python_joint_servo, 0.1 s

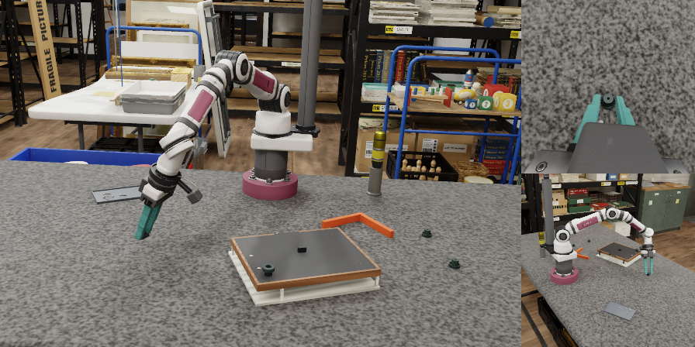R joints 22 60 65 -46 69 83, 446 -279 54, -15 -36 -92, -94 33 3, 25. Camera 1596 27 608, -94 -3 -33, -5 100 4
arm.servo_j([0.380, 1.049, 1.130, -0.798, 1.213, 1.452])
arm.gripper.move(0.025)

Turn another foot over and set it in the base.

arm.servo_j([0.429, 1.024, 1.130, -0.606, 1.201, 1.290])
arm.gripper.move(0.020)
